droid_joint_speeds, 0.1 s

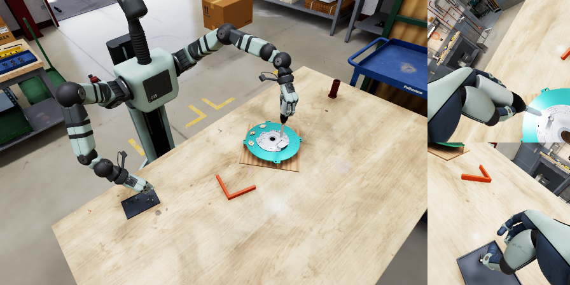R joints 142 32 -28 109 -40 -16 -39, 454 -314 79, -12 36 -93, 95 32 0, 11, tips 15 23 91, 15 57 92, 6 37 62, -9 34 55. L joints 132 20 12 55 -1 -46 -33, 680 269 265, 1 -7 -100, -93 36 -4, 27, tips 13 -19 104, 20 -59 105, 5 -58 105, -8 -36 47. Torso joints 630. Base. Camera 1154 -475 983, -55 42 -72, 66 75 -7

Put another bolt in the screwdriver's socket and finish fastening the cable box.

[-0.05, -0.05, -0.29, 0.06, -0.02, 0.21, -0.71, 0.86, 0.000, 0.000, 0.000, 0.000, 0.000, 0.000, 0.000, 0.000, 0.000, 0.000, 0.000, 0.000, -0.23, 0.10, -0.04, -0.17, -0.07, 0.10, -0.07, 0.85, 0.000, 0.000, 0.000, 0.000, 0.000, 0.000, 0.000, 0.000, 0.000, 0.000, 0.000, 0.000, 0.000, 0.000, 0.000, 0.00]
